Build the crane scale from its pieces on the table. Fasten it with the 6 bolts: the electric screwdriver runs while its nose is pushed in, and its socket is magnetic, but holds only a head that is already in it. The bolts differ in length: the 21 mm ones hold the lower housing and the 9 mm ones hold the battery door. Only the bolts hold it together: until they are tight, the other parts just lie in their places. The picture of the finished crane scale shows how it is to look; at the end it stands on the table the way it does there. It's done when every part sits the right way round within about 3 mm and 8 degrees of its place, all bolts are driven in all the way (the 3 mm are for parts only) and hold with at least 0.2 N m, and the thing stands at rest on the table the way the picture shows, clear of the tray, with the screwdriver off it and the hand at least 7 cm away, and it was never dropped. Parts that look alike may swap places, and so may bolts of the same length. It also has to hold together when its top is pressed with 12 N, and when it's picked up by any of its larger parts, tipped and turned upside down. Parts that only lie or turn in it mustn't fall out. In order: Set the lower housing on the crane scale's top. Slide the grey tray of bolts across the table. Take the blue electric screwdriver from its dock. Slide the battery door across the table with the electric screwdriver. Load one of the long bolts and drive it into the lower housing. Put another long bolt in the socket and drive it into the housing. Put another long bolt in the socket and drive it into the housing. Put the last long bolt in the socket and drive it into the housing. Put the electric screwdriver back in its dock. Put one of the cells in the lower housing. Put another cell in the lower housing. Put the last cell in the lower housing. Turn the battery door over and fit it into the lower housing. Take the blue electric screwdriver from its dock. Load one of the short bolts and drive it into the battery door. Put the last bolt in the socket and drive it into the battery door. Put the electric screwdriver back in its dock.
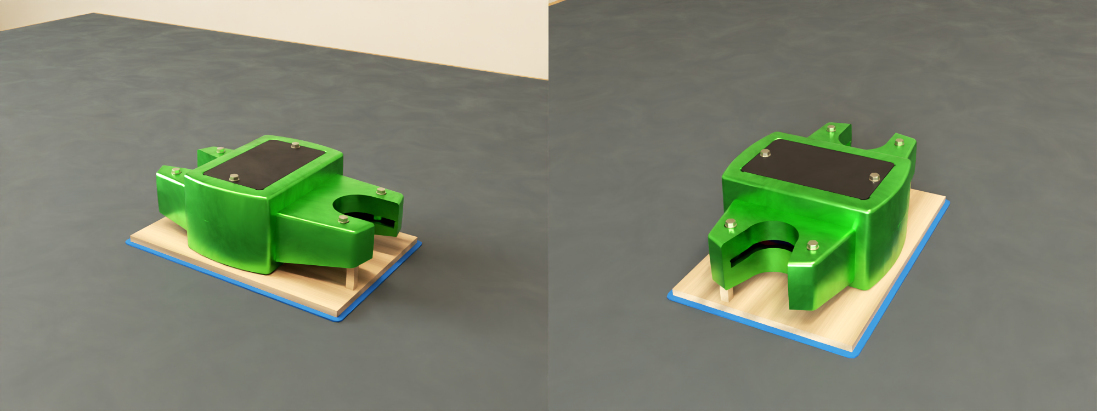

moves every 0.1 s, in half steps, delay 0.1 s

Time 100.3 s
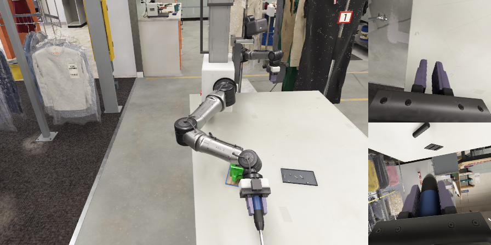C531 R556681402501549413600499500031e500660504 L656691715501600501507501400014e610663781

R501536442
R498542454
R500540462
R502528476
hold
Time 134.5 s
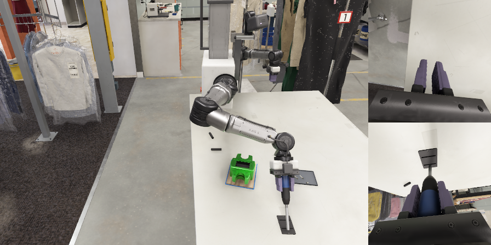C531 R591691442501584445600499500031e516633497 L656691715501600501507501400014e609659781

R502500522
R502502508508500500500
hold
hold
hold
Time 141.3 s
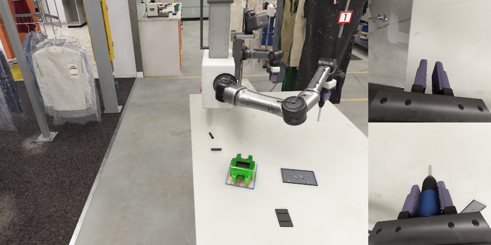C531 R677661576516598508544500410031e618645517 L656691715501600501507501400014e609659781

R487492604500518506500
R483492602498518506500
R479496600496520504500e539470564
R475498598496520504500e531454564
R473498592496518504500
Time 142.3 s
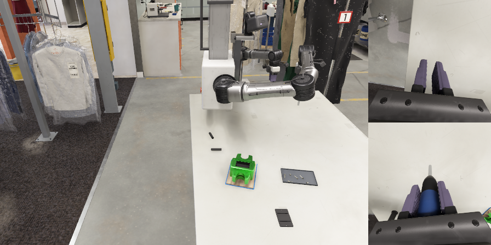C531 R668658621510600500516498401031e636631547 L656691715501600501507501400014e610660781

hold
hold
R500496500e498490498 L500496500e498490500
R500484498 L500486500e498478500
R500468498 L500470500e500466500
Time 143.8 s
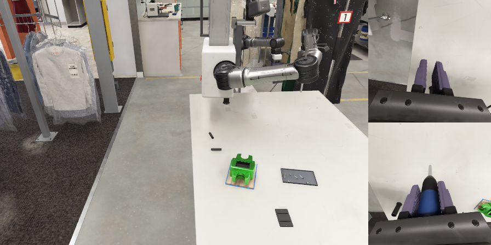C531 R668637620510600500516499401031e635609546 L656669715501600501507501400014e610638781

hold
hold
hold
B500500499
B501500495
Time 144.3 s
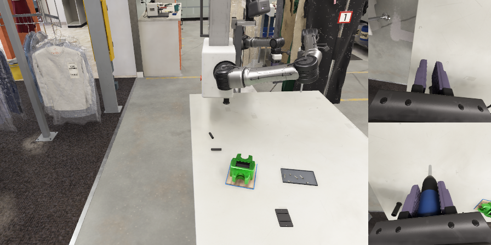C531 R668637620510600500516499401031e635609546 L656669715501600501507501400014e610638781

B501500488
B502500484
B503501490
B504501497
B505500501
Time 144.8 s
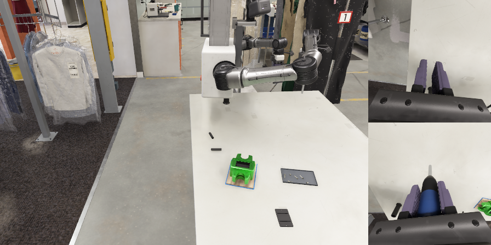C531 R668637616510600500512499401031e632609544 L659669711501600501503501400014e615638779

B505500501
B506501500
B507501500
B508501500
B508501500
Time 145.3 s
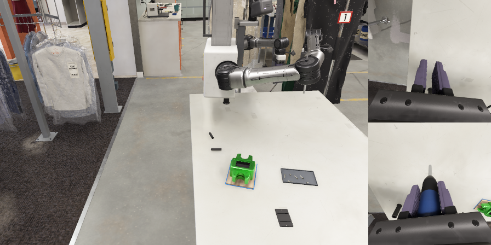C531 R672637616510600500512499401031e636609544 L662669711501600501503501400014e618638779

B508502500
B509502500
B509501500
B510501500
B510501500
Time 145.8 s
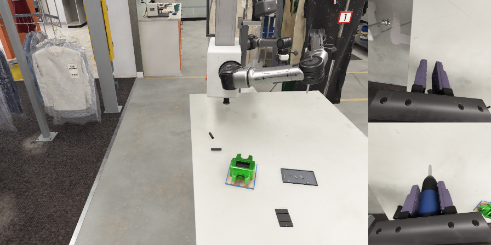C531 R676637616510600500512499401031e640609544 L667669711502600501503501400014e623638779

B510501500
B510502500
B511502500
B511501500
B511501500
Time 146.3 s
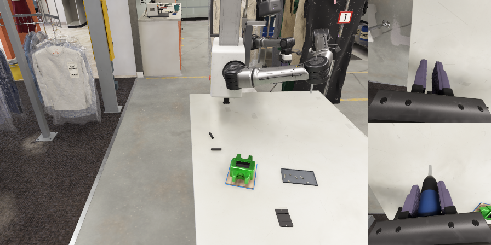C531 R682637616510600500512499401031e646609544 L672669711501600501503501400014e628638779

B511502500
B510502500
B510501500
B510501500
B510502500
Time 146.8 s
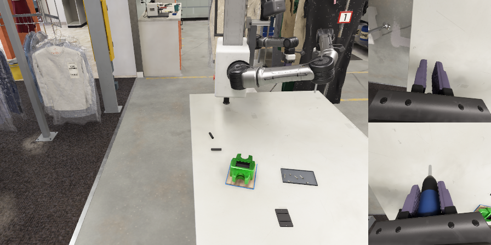C531 R687637616510600500512499401031e651609543 L678669711501600501503501400014e634638779

B509502500
B509501500
B509501500
B508501500
L502500500 B507501500
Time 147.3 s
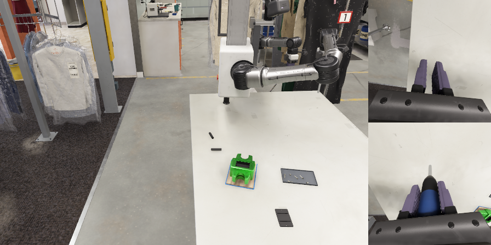C531 R692637616510600500512499401031e656609544 L683669711501600501503501400014e639638779

B507501500
B506501500
B505501500
B505500500
B504500500
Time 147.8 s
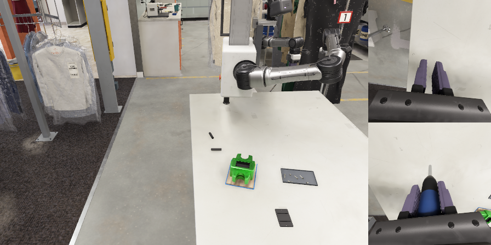C531 R696637616510600500512499401031e660609544 L686669711502600501503501400014e642638779

B503501500
B502501500
hold
hold
hold
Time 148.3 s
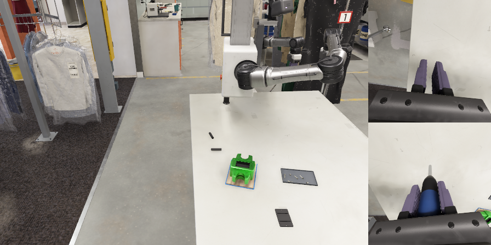C531 R697637616510600500512499401031e661609544 L688669711502600501503501400014e644638779

hold
hold
hold
hold
hold
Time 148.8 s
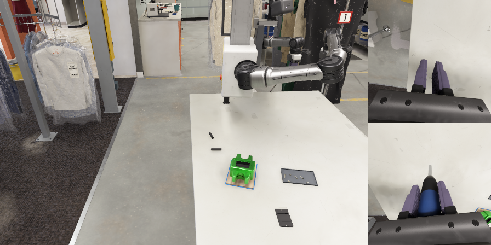C531 R697637616510600500512499401031e661609544 L688669711502600501503501400014e644638779

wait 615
B500500501
B500500504
B500500509
B500500515
B500500520
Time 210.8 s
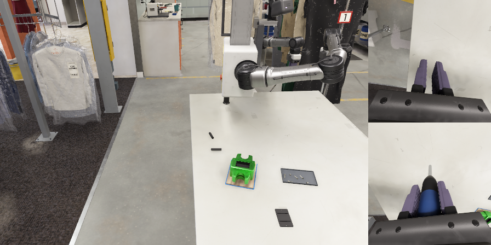C531 R697637618510600500514499401031e662609545 L687669712501600501504501400014e642638780

B500500525
B500500529
B501500534
B501500539
B500500543
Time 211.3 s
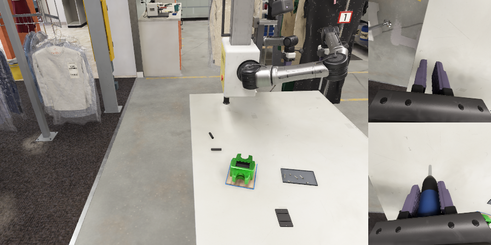C531 R699637629510600501523499403031e671609553 L680669723501600501514501401014e629638785

B500500548
B500500552
B501500556
B501500560
B501499564
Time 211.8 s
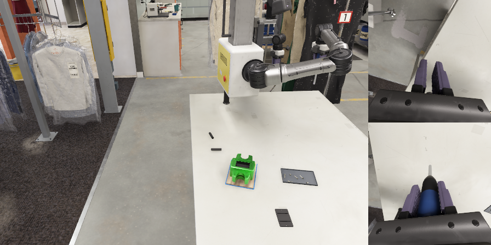C531 R699637651509600503540499408031e686609571 L664669740501600502531501405014e603638792

B500499567
B501500570
B501500573
B501500576
B501500579
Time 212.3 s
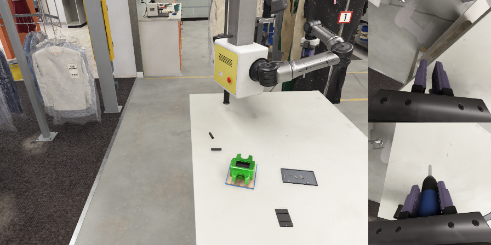C531 R694637681508600505562499421031e701609600 L637669758501600502554501416014e565638793

B501499582
B501499584
B501500585
B501499586
B501499587
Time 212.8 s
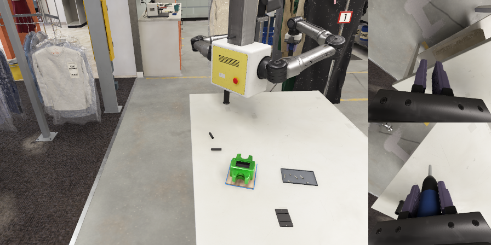C531 R678637714507600507582499443031e708609639 L601669770500600502576501436014e521638783

B501499589
B501499589
B501499590
B501499590
B500499590
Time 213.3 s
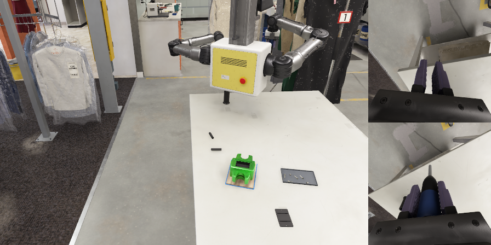C531 R650637742504600509596499472031e703609680 L559669771500600502593501463014e480638757

B500499589
B501499588
B501499587
B500498586
B500498584
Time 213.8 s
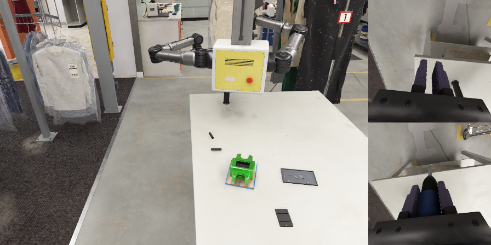C531 R615637759501600510600499505031e685609718 L520669758499600502600501495014e449638719

B500499582
B500499580
B500499577
B500499575
B500499572
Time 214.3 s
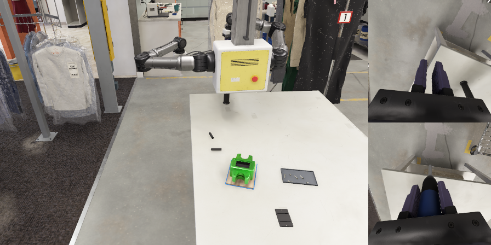C531 R579637764498600509594499534031e658609745 L489669734498600501597501525014e433638677

B500499569
B500499565
B500500561
B500500558
B500500554
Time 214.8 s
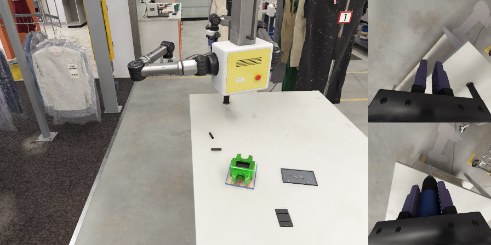C531 R550637760496600509583499556031e631609761 L469669709498600501588501548014e429638639

B500499550
B500499546
B500500541
B500500536
B500500532
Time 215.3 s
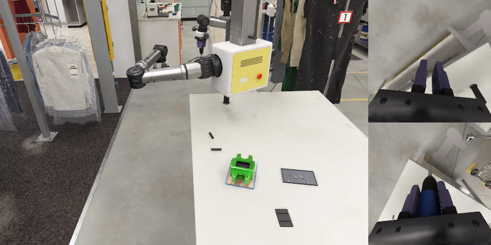C531 R530637753494600508572499570031e609609768 L460669688498600501578501563014e432638612

B499500527
B500500522
B500499517
B500500512
B500500507
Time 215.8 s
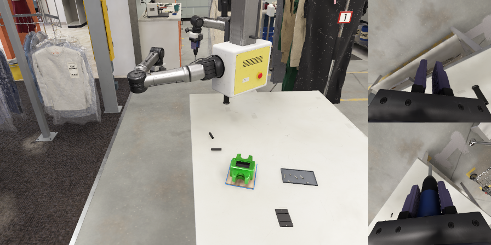C531 R519637747494600507565499576031e597609770 L456669676498600500571501570014e435638598

hold
B500500503
B500500508
B500500514
B500500519
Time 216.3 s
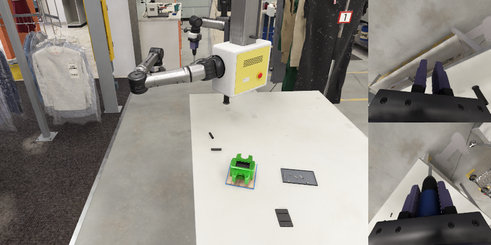C531 R517637746493600507563499578031e594609771 L455669674498600500570501572014e436638595

B500500523
B500500528
B500500533
B500500538
B499500543
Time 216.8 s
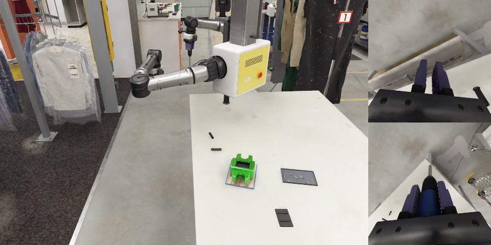C531 R508637740493600506556499583031e582609771 L453669662498600500563501578014e441638582

B499499547
B500499551
B500500555
B499500560
B499499563
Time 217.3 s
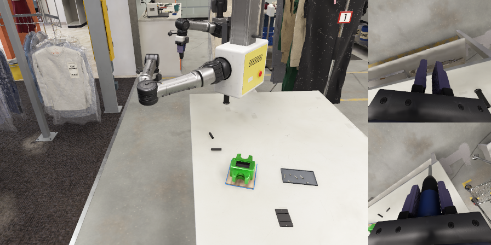C531 R492637726492600505540499592031e560609769 L452669639498600500548501587014e454638558

B500499566
B500500569
B499500573
B499500576
B499499579
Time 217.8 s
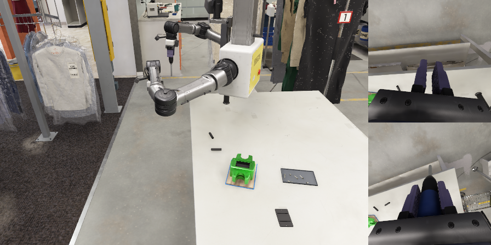C531 R475637701491600503517499599031e530609760 L456669607498600499526501597014e479638530

B499499581
B499500583
B499500584
B499500586
B498500588
